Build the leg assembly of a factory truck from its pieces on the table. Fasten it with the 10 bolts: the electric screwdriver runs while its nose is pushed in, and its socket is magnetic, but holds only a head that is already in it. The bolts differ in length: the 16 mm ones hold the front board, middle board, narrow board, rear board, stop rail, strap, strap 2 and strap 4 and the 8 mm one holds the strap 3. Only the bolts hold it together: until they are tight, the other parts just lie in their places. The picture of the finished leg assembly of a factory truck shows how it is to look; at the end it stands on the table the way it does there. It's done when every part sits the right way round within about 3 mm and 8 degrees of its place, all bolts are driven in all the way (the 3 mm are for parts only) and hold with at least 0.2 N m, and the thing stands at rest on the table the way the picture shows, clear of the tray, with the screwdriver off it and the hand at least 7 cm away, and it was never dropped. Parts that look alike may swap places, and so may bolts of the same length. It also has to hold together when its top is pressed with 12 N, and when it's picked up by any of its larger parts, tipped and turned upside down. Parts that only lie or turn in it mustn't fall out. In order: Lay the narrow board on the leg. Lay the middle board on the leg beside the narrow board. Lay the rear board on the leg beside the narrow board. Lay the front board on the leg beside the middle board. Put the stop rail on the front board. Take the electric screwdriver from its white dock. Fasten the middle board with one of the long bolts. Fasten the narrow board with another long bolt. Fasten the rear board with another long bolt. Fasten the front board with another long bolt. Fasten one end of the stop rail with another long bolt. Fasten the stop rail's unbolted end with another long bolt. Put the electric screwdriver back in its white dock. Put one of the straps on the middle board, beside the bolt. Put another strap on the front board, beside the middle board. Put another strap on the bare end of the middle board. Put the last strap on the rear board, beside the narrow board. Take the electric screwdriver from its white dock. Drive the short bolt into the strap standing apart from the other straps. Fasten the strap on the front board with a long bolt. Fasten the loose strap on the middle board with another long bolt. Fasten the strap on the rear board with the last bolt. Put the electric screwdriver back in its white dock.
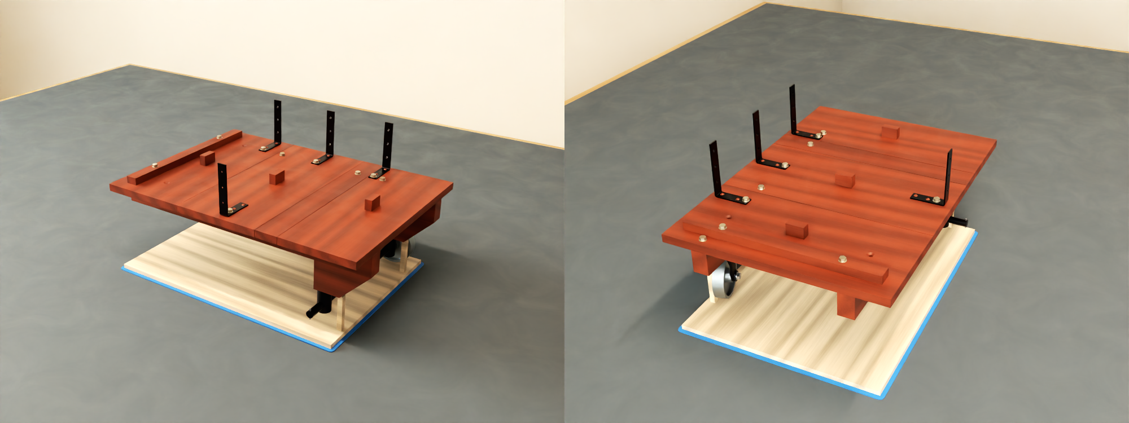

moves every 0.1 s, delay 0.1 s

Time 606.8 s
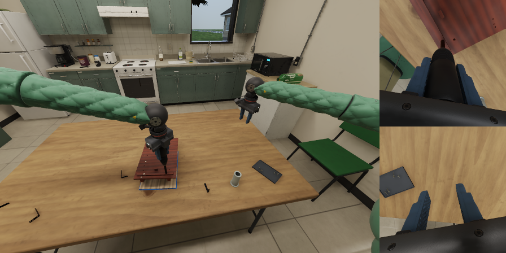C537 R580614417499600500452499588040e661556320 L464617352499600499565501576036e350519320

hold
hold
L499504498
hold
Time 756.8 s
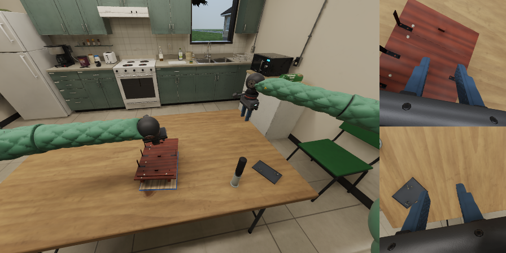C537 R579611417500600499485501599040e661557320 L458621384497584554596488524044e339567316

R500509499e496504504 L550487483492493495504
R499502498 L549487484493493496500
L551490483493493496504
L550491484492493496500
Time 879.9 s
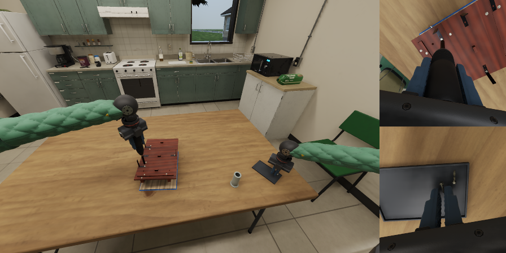C537 R624681368500600499572500431007e683562276 L435611367499600500566501575036e327561304

R500500499 L538473512
L543478515
R499498500500501500500 L545482514e538491539
L545484514
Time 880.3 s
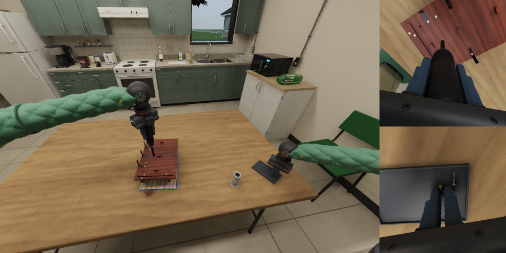C537 R624682368500600499572500431007e683562276 L451602372499600500566501575036e340557318

L545484514
R499498498 L545484515
L544486514
L541488513
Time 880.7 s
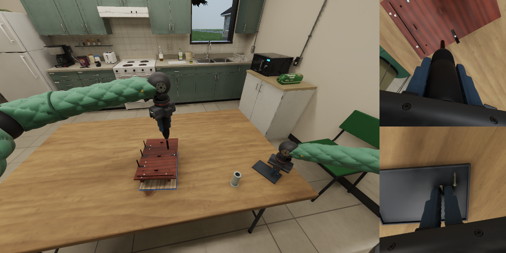C537 R623681368500600499571500430007e683562276 L470595379499600500566501575036e356553331

L536490511
L525492507
L515494504
L507495501
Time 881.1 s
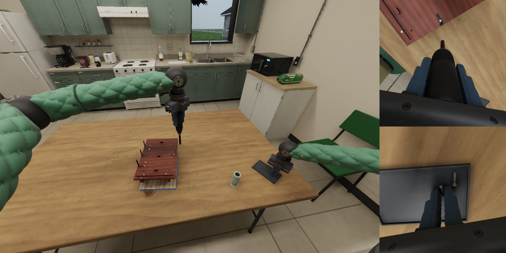C537 R623681368500600499572500430007e682562275 L484592383499600500566501575036e366552338

hold
hold
hold
L500498499
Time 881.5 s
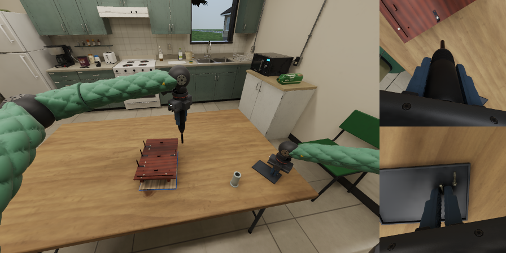C537 R623681368500600499571500430007e683562276 L485592383499600500566501575036e367552338

hold
hold
hold
hold
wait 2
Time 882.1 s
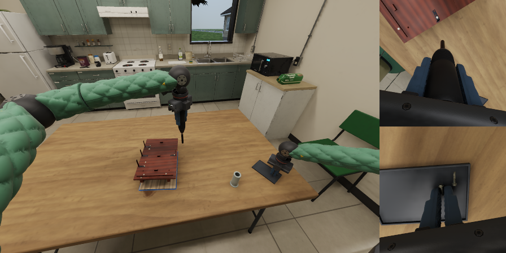C537 R623681368500600499571500430007e683562276 L485592383499600500566501575036e367552338

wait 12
R500498499500500500493
hold
hold
hold
hold
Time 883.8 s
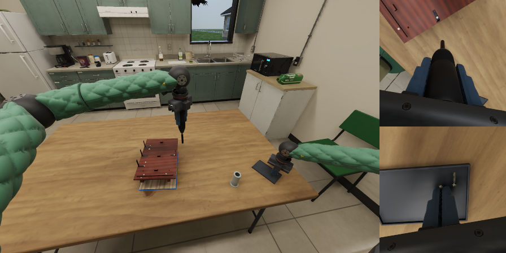C537 R623681368500600499571500430002e683562275 L485592383499600500566501575036e367552338

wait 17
R499496499 L501497499
R499491499 L506497499
R499484499500498500500 L515496500
R497479499499494502500 L526496501
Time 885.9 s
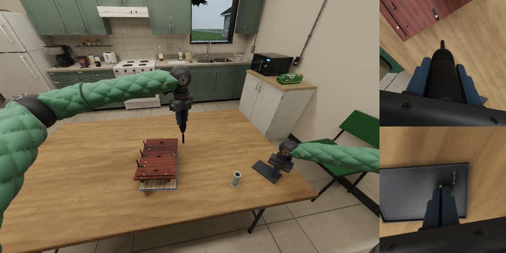C537 R623678368500600499572500431002e683561274 L489592384499600500566501575036e371552340

R493475499497489504500 L533499502
R485472500495482507500 L533505502
R476471501494476510500 L527511502
R467474502493472512500e493499524 L514512501
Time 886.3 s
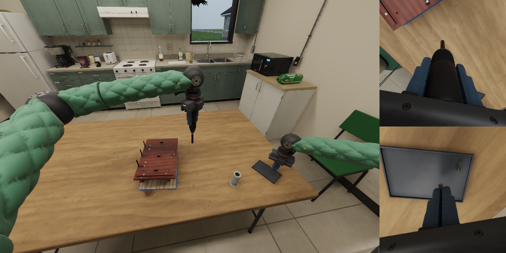C537 R617668368491599492587504450002e683560274 L501595385499600500566501575036e381553345

R460477503494471514500 L504510499
R456480504495470515500 L499504499
R457485503496472515500e488502535
R456486503498472517500
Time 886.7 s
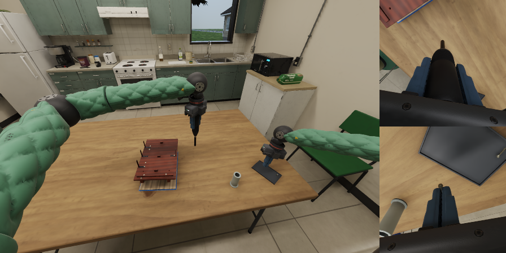C537 R601661370477595478597521489002e680561284 L503599385499600500566501575036e383555345

R457487504499472518500
R457489504499473519500
R456489505500474520500
R456489505501475521500e481506536
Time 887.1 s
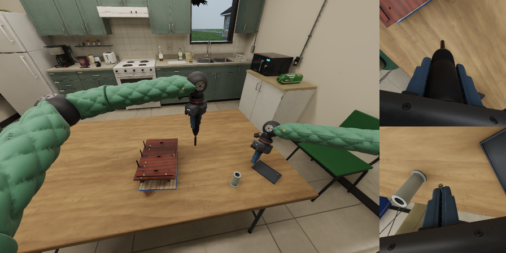C537 R583656372464587466585546526002e674562297 L503598385499600500566501575036e383554345

R456490503503475521500
R456489504504476522500
R456491503504477523500
R456490505505478525500e478515534
